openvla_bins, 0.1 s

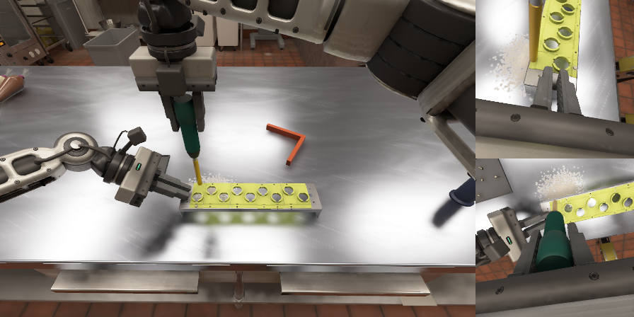R -88 -62 375, 0 70 71, 100 1 0, 34. L -118 73 465, 82 41 40, -1 71 -71, 8. Base. Head 0 45. Camera 436, 0 -71 -71

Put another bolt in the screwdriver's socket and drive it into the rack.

130 124 125 128 128 128 57 127 128 128 128 128 128 21 128 128 128 128 128
